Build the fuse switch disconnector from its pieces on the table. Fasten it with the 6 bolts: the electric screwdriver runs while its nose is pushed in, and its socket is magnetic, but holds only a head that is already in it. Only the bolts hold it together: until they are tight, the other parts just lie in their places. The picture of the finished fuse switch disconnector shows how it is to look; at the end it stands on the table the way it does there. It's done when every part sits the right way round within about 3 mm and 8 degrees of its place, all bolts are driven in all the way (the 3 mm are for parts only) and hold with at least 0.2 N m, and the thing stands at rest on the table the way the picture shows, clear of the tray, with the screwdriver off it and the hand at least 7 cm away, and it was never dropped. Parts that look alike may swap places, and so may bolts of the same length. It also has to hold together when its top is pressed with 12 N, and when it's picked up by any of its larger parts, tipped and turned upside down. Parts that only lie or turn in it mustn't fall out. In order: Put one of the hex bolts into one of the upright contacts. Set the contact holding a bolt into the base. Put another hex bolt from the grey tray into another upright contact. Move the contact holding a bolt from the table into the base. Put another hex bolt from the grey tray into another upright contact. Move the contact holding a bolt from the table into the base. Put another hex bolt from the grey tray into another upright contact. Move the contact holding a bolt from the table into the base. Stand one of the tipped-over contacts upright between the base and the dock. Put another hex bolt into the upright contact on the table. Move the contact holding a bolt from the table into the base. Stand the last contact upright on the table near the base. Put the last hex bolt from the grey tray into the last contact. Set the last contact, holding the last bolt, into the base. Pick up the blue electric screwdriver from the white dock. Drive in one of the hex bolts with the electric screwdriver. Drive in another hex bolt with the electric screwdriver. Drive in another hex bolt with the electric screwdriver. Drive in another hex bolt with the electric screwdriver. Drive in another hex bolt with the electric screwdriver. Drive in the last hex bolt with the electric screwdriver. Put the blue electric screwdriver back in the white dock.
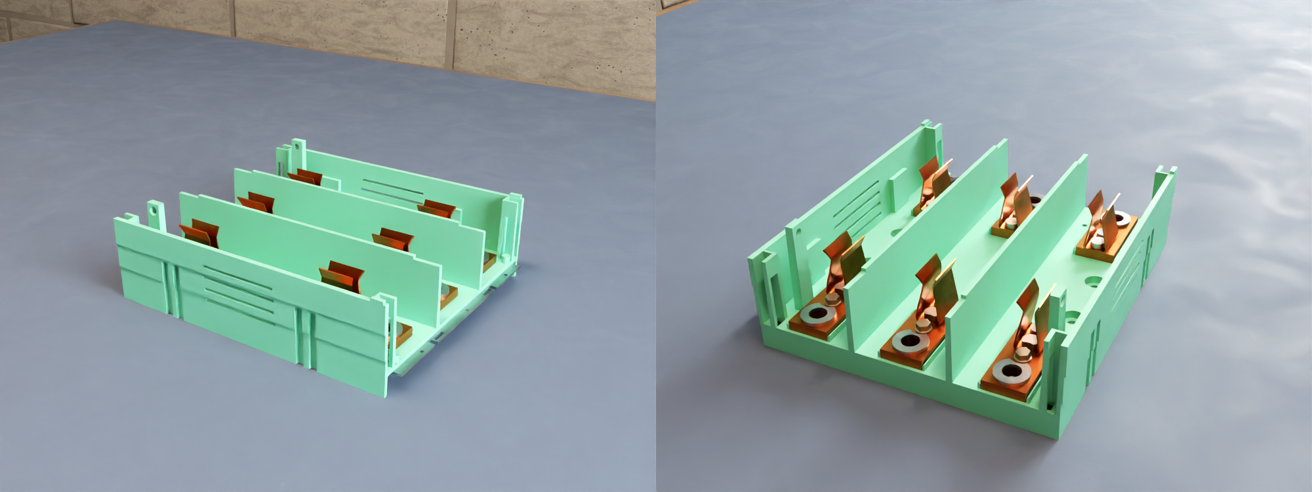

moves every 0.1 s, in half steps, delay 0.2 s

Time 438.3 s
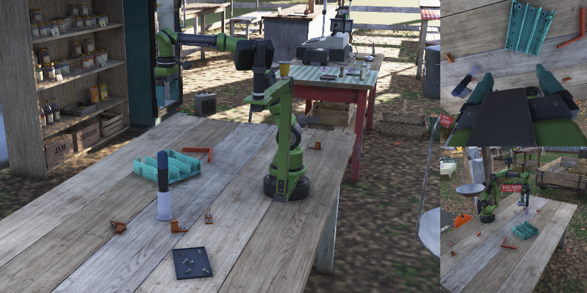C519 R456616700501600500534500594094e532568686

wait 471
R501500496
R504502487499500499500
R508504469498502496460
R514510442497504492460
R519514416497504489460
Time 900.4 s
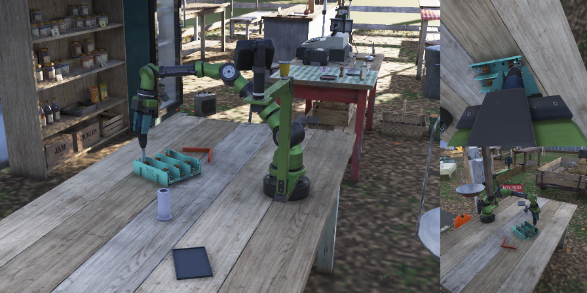C519 R426651722484597483427500568037e512593717

R500506503
R500508503
hold
R500508500
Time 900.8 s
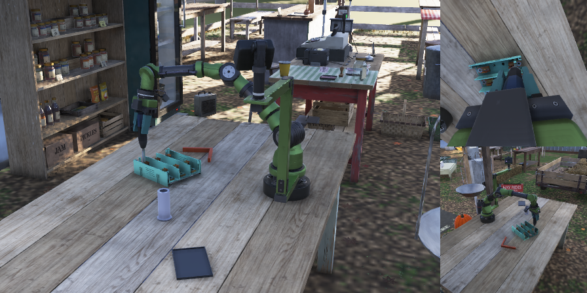C519 R426651722484597482427500568037e512593717

hold
R500508500
hold
hold
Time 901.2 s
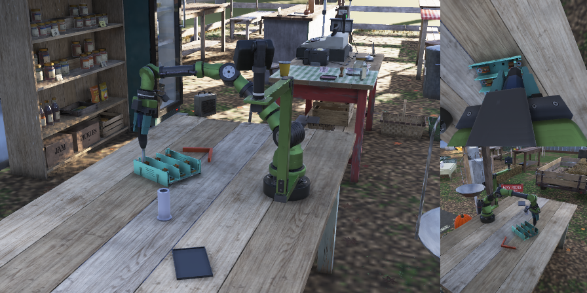C519 R426651722484597482427500568037e512593717

R500508500
hold
hold
hold
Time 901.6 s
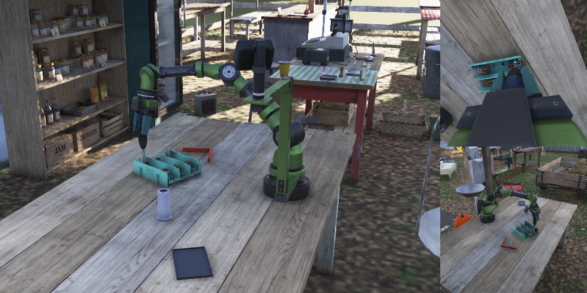C519 R426651722484597482427500568037e512593717

R500508500
hold
hold
R499508501
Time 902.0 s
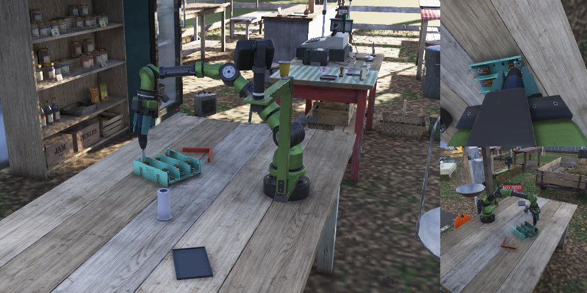C519 R426652722484597482427500568037e512593717

hold
R500508500
R501508501
hold
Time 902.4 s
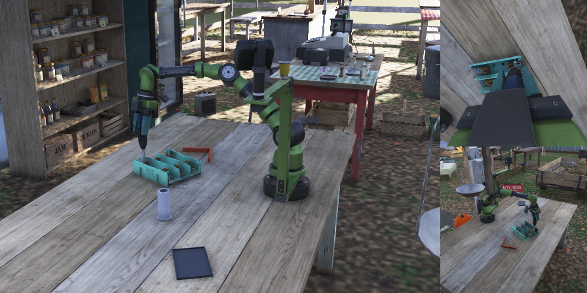C519 R426652722484597482427500568037e512593717

R499510501500502500500
hold
hold
R500508500
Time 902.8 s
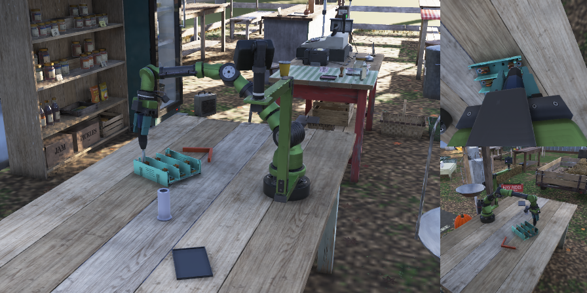C519 R426652722484597482427500569037e512593717

hold
hold
hold
hold
hold
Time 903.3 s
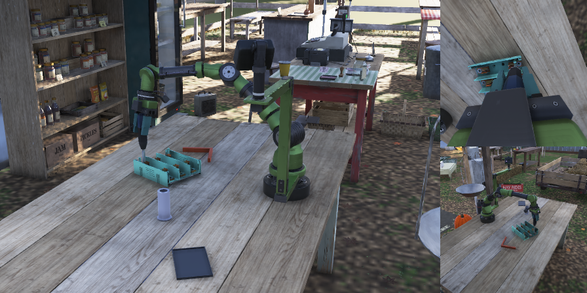C519 R426652722484597482427500569037e512593717

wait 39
R500502500
R499490501
R499474501
R499456501
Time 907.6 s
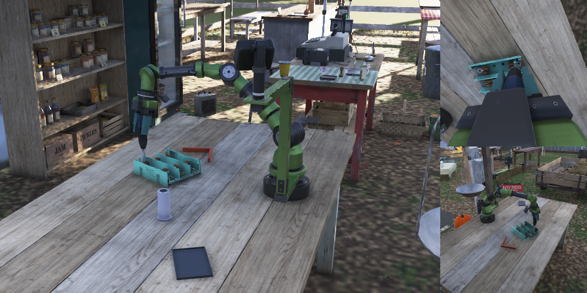C519 R426651722484597482427500569037e512593717

R500444500
R500448500
R499458499
R500472500
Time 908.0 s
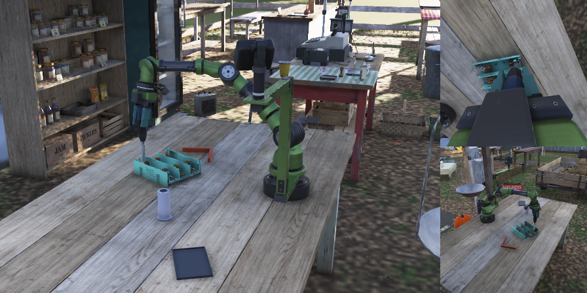C519 R426643722484597482427500569037e512592715

R500486500
R500492500
hold
hold
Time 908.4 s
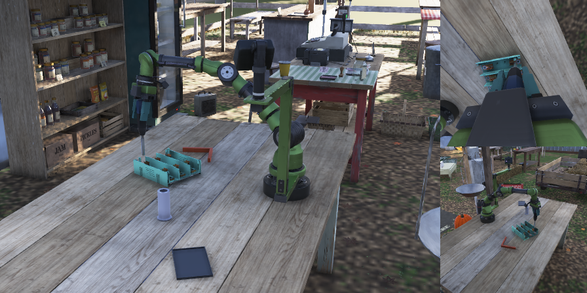C519 R426638722484597482427500569037e511592714

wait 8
R500496500
R500486497500502500500
R504474490500504500500
R509456470500506500500
R514448447500510500500e522466483
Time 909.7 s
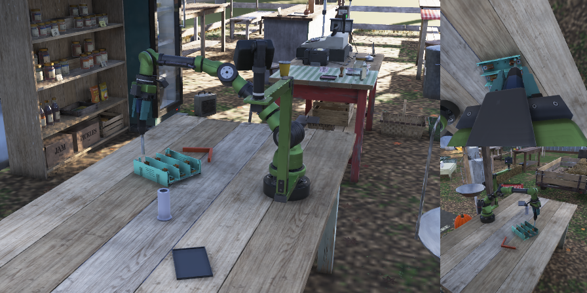C519 R426636722484597482428500569037e510592713

R522452425500514500500
R529462414500516500500
R532468409500516500500
R530472407500516500500
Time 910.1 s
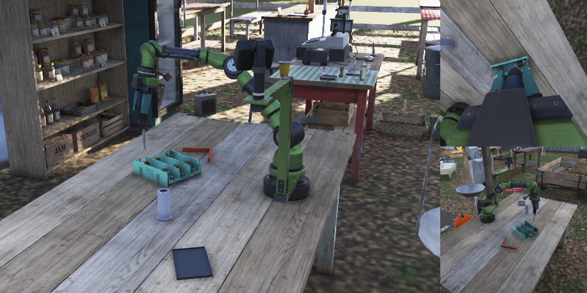C519 R430627709482597484434500575037e515585709

R530476407499518499500
R529478406499518499500
R530482405500518500500
R532486406500520500500
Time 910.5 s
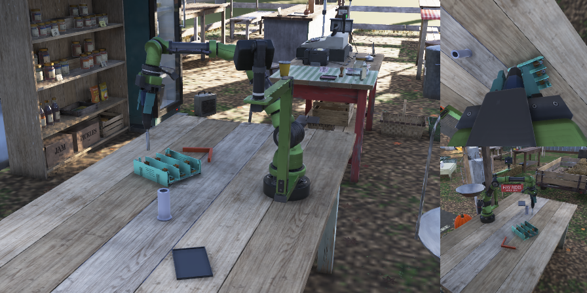C519 R436621689480597487445500583037e524575701

R532490406499520499500
R532492403499518499500
R532494403500518500500
R532496403500518500500
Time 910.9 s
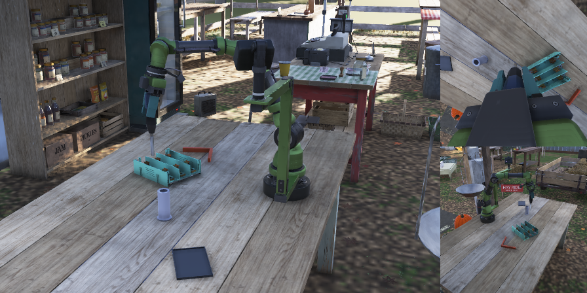C519 R443619668479597490457500590037e530570692

R532496403500518500500
R532496403500518500500
R529500406499516499500
R526506412499514499500
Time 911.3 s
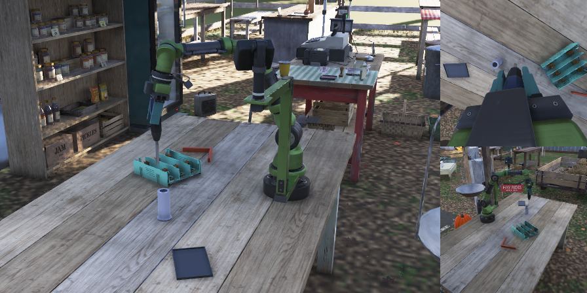C519 R449619647477597493470500595037e533567685

R524512426500512500500
R520518442499508501500
R513524463497506500500
R507526481499504499500
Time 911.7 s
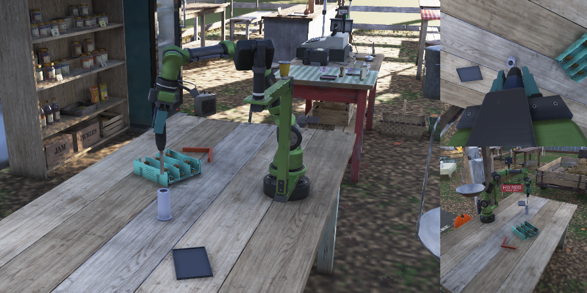C519 R454620631477597496479499598037e531568678

R503522494e492504503
R501514499
hold
R500498500
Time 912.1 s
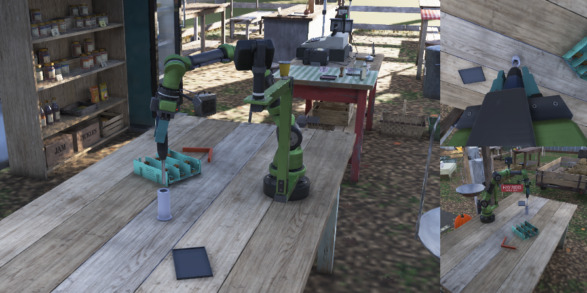C519 R456626626477597496482500598037e530569677

hold
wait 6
R500502500
R500508500
R499520501
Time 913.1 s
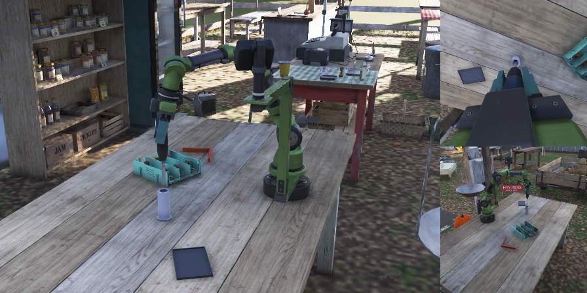C519 R456627626477597495482500598037e530569677

R499530501
R500542500
R501552499
R500558500
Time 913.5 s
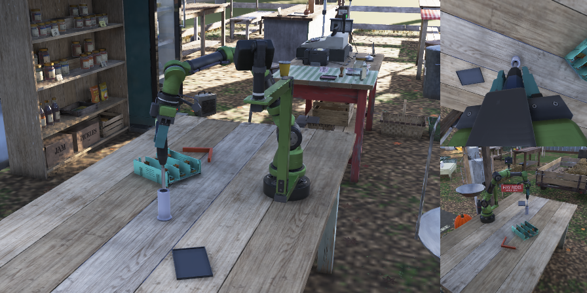C519 R455630626477597495482500598037e529569678

R500558500
R501556499
R503550500
R501538501
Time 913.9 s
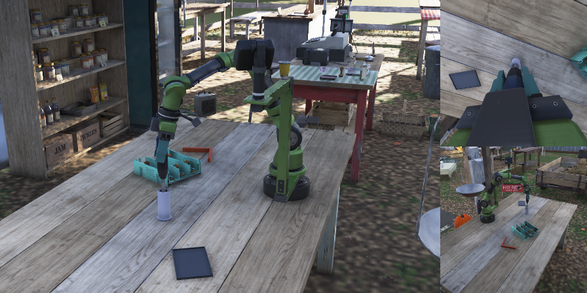C519 R455644626477597496482500598037e527570678

R500522500
R500514500
R500512500
R500508500
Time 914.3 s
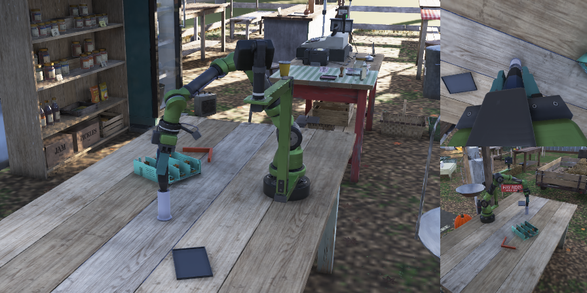C519 R455652626477597496482500598037e524572678

R499504501
hold
hold
hold
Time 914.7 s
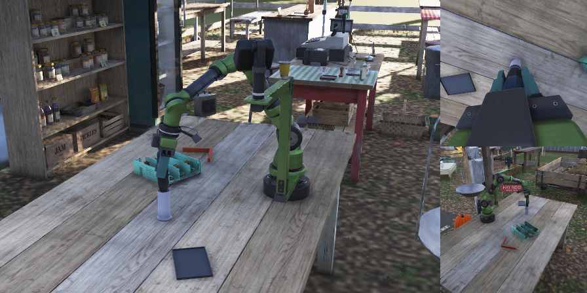C519 R455655626477597496482500598037e523572677

hold
hold
hold
hold
hold
R500500500500500500519
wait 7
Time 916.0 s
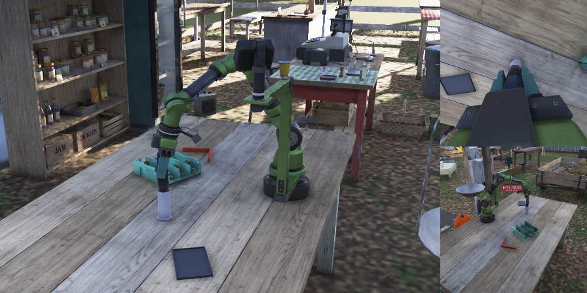C519 R455655626477597496482500598037e523572678

hold
hold
R503498500
R504488501
R507476501
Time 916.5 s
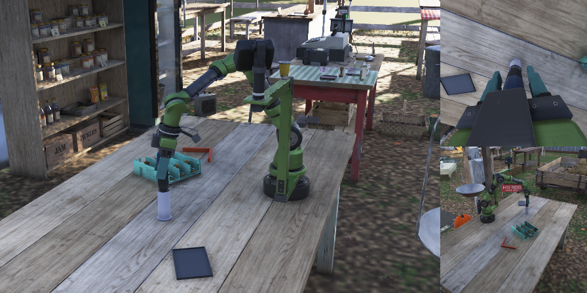C519 R455655626477597496482500598056e523572678

R510462501
R511454503
R511454503
R513460501
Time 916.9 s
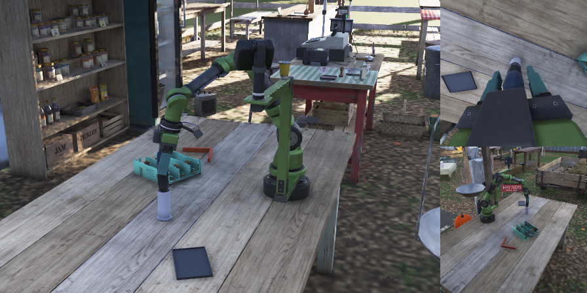C519 R457650626477597496482500598056e526571678

R510470501
R504482501
hold
hold
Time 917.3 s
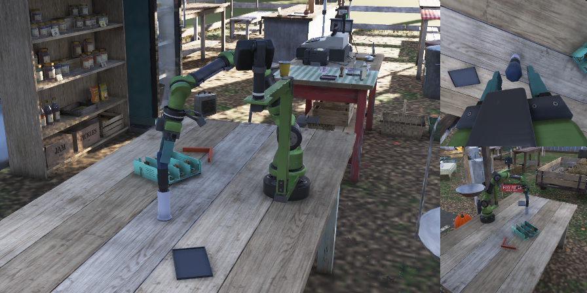C519 R459641626477597495482500598056e531568678

R500500500
hold
hold
hold
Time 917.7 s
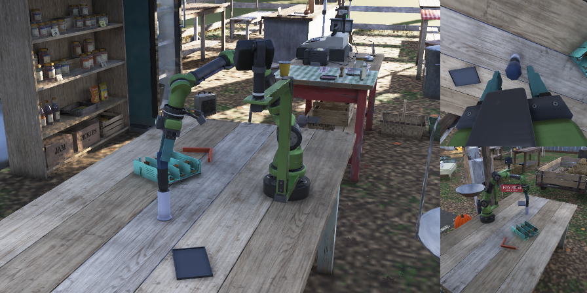C519 R459640627477597495482500598056e531568678

hold
hold
hold
hold
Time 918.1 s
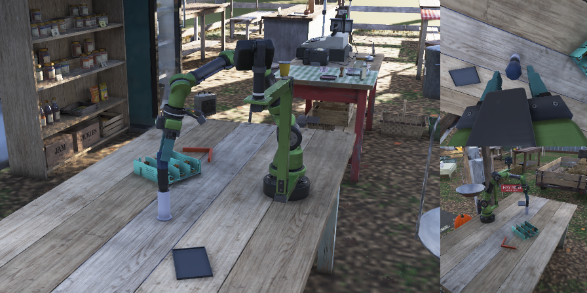C519 R459640626477597495482500598056e531568678

done
